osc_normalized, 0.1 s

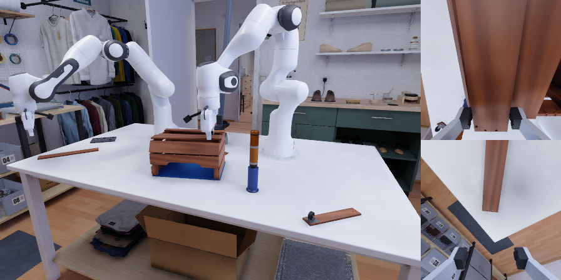R 596 -791 149, -3 -3 -100, 57 82 -4, 62. L 454 132 189, -1 4 -100, -97 -23 0, 49. Camera 1372 523 468, -88 -38 -29, -39 92 -1

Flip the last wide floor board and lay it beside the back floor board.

[0.010, -0.026, -0.125, 0.013, -0.008, -0.048, -0.54, 0.000, 0.000, 0.000, 0.000, 0.000, 0.000, 0.03]
